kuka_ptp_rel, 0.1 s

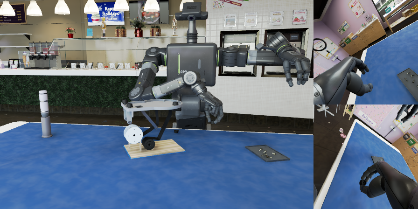R joints 54 8 -63 104 47 -77 6, 387 125 79, 0 0 -100, 33 94 0, 14, tips 15 30 125, 24 59 126, 7 59 126, -10 42 57, -22 41 52. L joints 76 82 -57 119 51 -75 58, 492 429 271, 25 10 -96, -90 -35 -27, 36, tips 15 -21 125, 24 -72 126, 6 -72 125, -10 -40 66, -21 -39 60. Torso joints 250. Base. Camera 1548 63 381, -97 -17 -20, -18 98 -1

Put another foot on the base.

R: PTP_REL {A1 1.54, A2 0.73, A3 1.83, A4 0.26, A5 0.83, A6 -1.56, A7 1.12}
R: GRIP(0.1)
L: GRIP(36.7)
